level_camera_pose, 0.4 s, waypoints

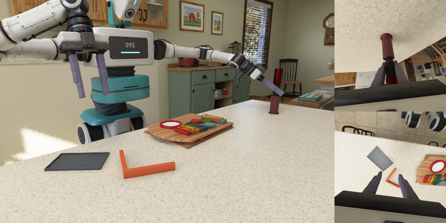R -213 93 610, 17 97 -20, 77 0 64, 60. L 552 176 1038, 75 60 -27, 34 0 94, 29. Base. Camera 283, 0 25 97, 100 2 0
R447523403517597480577500564060 L638544509575560473534500594029 B500500500

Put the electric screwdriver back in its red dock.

L638545509575560473534500594000
